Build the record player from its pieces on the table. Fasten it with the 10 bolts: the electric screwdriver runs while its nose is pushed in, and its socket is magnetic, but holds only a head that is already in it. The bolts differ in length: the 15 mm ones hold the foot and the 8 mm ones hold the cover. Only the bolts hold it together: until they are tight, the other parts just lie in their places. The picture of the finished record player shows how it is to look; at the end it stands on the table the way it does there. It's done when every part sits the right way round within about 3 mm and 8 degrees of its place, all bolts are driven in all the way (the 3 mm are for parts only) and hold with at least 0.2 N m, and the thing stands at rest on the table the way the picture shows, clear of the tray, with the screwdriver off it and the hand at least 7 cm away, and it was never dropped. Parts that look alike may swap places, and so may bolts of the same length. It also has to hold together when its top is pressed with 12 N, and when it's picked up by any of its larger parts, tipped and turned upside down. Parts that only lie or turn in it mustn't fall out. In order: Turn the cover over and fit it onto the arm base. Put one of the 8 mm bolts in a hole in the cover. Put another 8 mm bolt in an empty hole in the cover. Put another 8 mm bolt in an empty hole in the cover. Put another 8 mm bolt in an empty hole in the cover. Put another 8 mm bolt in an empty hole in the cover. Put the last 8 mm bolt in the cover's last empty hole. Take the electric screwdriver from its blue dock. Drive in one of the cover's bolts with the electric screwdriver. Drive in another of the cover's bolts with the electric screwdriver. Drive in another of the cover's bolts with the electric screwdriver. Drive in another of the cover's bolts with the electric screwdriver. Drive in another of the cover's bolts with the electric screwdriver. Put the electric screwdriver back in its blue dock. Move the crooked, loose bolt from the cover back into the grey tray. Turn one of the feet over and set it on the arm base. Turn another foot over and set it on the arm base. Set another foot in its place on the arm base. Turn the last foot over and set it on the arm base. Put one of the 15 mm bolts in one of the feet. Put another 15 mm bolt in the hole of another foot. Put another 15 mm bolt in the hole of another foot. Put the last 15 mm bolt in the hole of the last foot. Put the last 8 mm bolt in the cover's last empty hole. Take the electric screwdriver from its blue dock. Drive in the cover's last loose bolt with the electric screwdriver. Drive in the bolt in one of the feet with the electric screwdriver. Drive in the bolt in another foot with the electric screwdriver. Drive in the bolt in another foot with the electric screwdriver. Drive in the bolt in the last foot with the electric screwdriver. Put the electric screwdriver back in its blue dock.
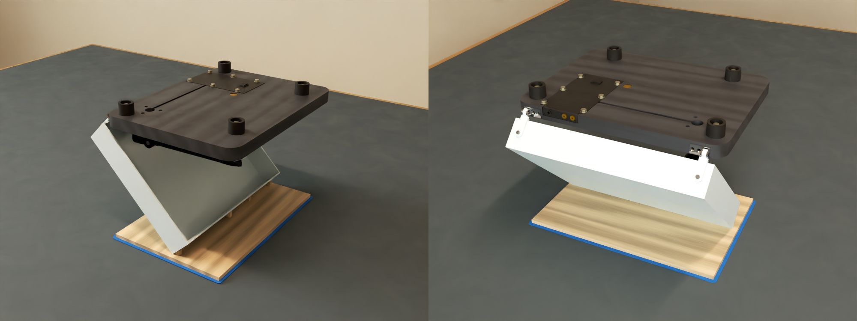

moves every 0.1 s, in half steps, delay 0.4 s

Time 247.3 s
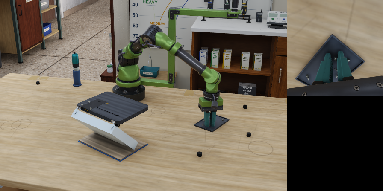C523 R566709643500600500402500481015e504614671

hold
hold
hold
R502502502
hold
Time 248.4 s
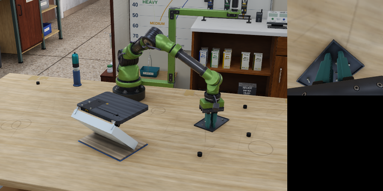C523 R567710641500600502402500480015e504616669

hold
hold
hold
hold
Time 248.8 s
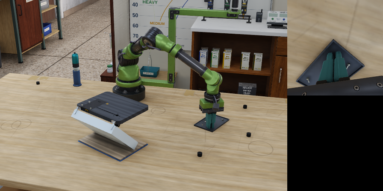C523 R567710641500600502402500480006e504616669

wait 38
R500496500
R500488500
R498476500
R494456500
R490436497498502504500
R480418494497508508500
R469408491497512510500
R455408488495518514500
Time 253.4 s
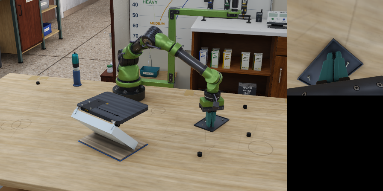C523 R566707641500600502402500480006e504615670

R441412483493522517500
R431420480490526521500
R424428478488530523500
R414436475484532523500
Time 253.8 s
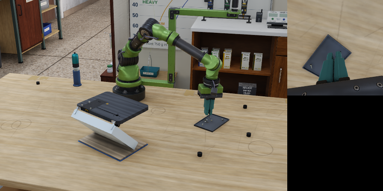C523 R562690640496600500401496485006e501607675

R406444472482532525500
R400454470482532527500
R398460470480534526500
R396466470476534524500
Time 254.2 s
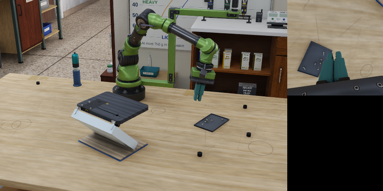C523 R548673636481598495402481504006e497598683

R394472471474532524500
R392480471472530524500
R392484471472530524500
R392486469470530524500
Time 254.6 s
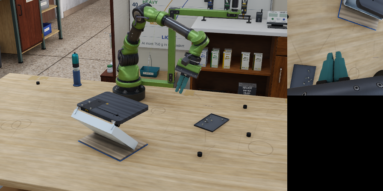C523 R527662630462592489411467531006e494593689

R392490471468528524500
R392494471466526521500e480496500
R392498469464524521500
R392504469462524521500
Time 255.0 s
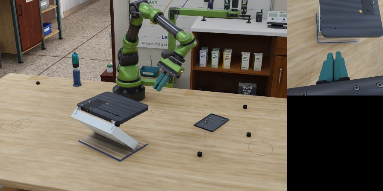C523 R504657624444581482428462558006e490589693

R394508471460522521500
R396510474460520519500
R404514476462518519500
R417518479467514515500
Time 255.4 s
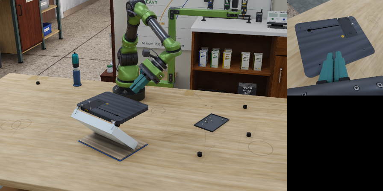C523 R480656617427565477448469579006e486589693

R435520483473510512500
R457520491483506507500
R474516494492502503500
R488508499
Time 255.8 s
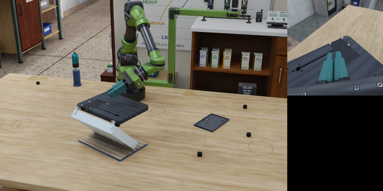C523 R458658612415546473464488593006e484590689

R496502500
R500500500500500500500
hold
hold
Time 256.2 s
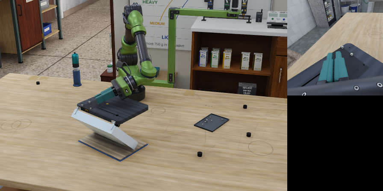C523 R447662609411537472469499595006e483593685

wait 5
R502500500
R504502502
R506506504
R506510504
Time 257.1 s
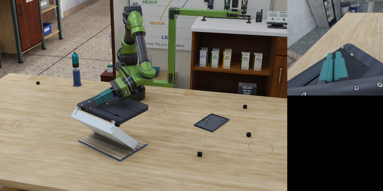C523 R447662609411536472469499595006e483593685

R504508504
R502506502
hold
R500502500500500500500
hold
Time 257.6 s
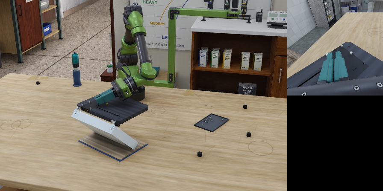C523 R448663610411536472469499595006e484594684

hold
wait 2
R502500500
R502496500
R500494498
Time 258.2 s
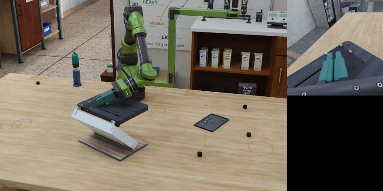C523 R448664610411536472469500595006e484594684

R494496494
R492502495
R496508498
R498508500
R500506500
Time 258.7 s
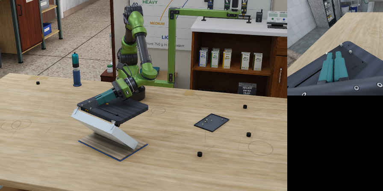C523 R448663610411536472469499595006e484593685

R500502500
hold
hold
hold
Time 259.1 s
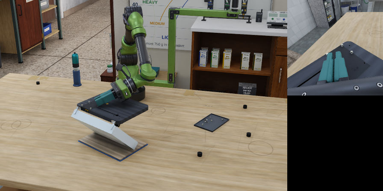C523 R447664609411536472469500595006e484594684

R500502500
hold
R500504500
R500504500
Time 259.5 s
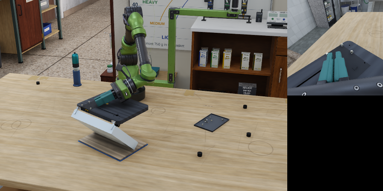C523 R447664609411536472469500595006e484594684

R500504500
hold
hold
hold
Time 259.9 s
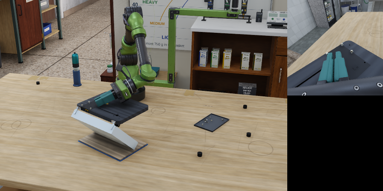C523 R447665609411536472469500595006e484594683

hold
hold
R500502500
R500502500500500500515
R500502500500500500508
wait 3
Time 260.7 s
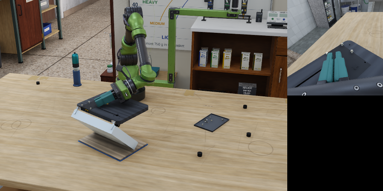C523 R447665609411536472469500595006e484594683

hold
R502498502
R504490502
R506482502
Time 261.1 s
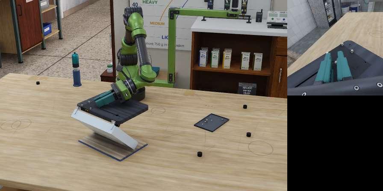C523 R447665609411536471469500595014e484595683

R510478503
R512478503
hold
R502496500
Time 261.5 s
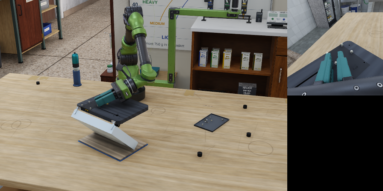C523 R448664609411536472469500595014e484594684

hold
hold
hold
hold
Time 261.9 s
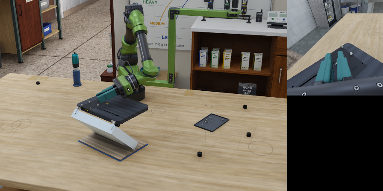C523 R449660610411536472469500595014e484593686

hold
hold
hold
hold
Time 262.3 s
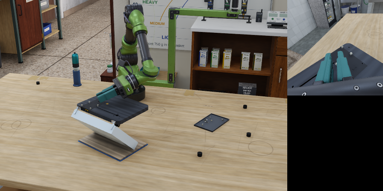C523 R449660610411536472469500595014e484593686

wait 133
R502498502500500498500
R510490505502500496500
R523482510506498494496
R543474517511496491500
R562472527515496485500
R582474533520494479506
R593480538522492478500
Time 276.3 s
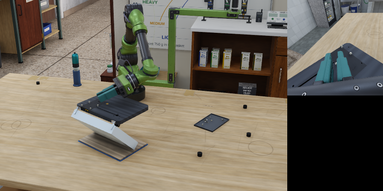C523 R450659610412537472469499595014e484592687

R599488540522492476500
R605494540522490476500
R607498543522490476500
R607504545520490476500
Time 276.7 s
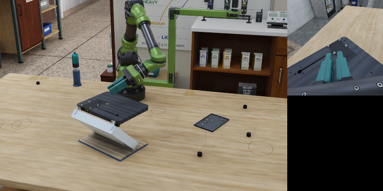C523 R463654616417549473465493594010e485588694

R605508546520488476500
R605512546520488476500
R607518545518488475500e509506493
R607522543518488475500
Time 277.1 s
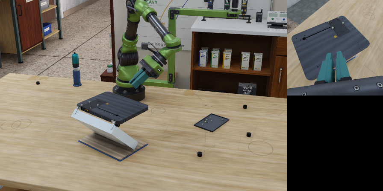C523 R485652625429567477457485589010e487586699

R603524542516488475500
R601526542516486475500
R601530540516486475500
R601534538514486475500
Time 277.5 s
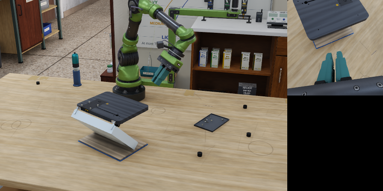C523 R509655634445581482445481582010e489586700

R599540538512486475500
R597544538512486475500
R593550540512486475500
R589558539510486477500
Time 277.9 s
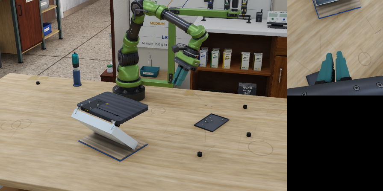C523 R531660644462592488434483573010e493588697

R582566535508486479500
R574574530508488479500
R564584525506490480500
R551590520505492486500
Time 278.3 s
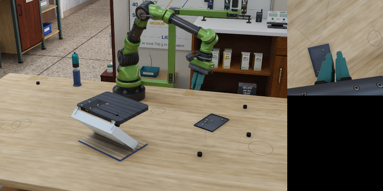C523 R552670652480598494424489565010e498592692

R535584515503496490500
R521570508500498494500
R510550503
R504530500
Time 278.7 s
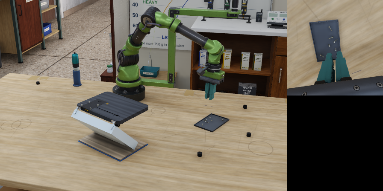C523 R568685659495600498418497557010e504599686

R502512500
hold
hold
hold
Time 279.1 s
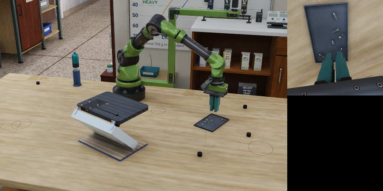C523 R574700661500600500416500555010e509606681

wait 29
R496506494
R491512487
R486520477
R484528473
R486526477
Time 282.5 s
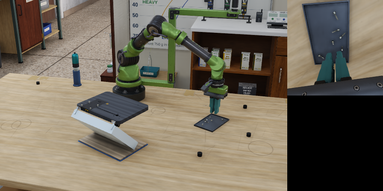C523 R574702661500600500416500555010e509606681

R491520485
R496514494
R498508498
R500504500
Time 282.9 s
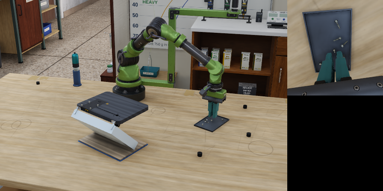C523 R571706657500600500416500555010e509608678

hold
hold
R500500500500500500490
hold
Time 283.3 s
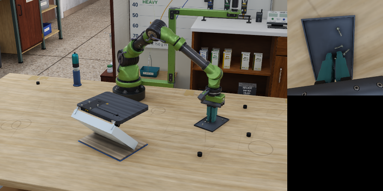C523 R570709655500600500416500555010e509610677

hold
hold
hold
hold
hold
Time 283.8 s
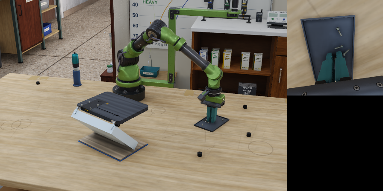C523 R570710655500600500416500555006e509610677

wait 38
R502496502
R502492502
R506490502
R510492505
R512496505
R510506503
R508512501
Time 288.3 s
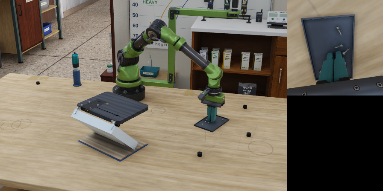C523 R570709655500600500416500555006e509610677

R504510500
R502506500
R500504502
R500502500500500500515
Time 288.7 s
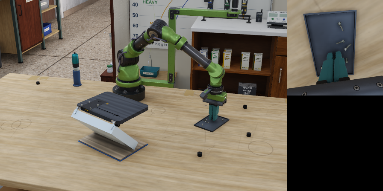C523 R573708656500600500416500555006e510610678

R498502500500500500509
hold
hold
hold
